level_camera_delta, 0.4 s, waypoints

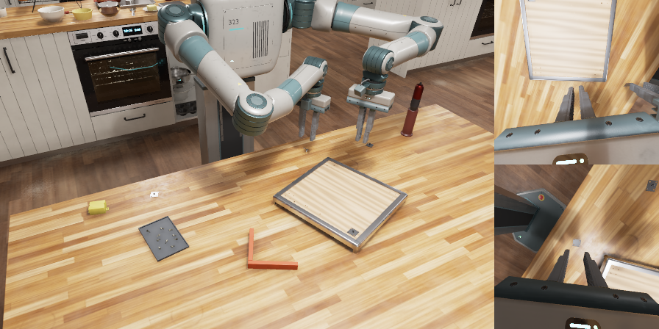R 220 738 1212, -1 100 -1, 80 0 -60, 36. L 371 653 1054, 0 100 0, -83 0 56, 13. Camera 820, 0 58 81, 100 0 0

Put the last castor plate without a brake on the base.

R516528520500500499500 L501499503501502500500
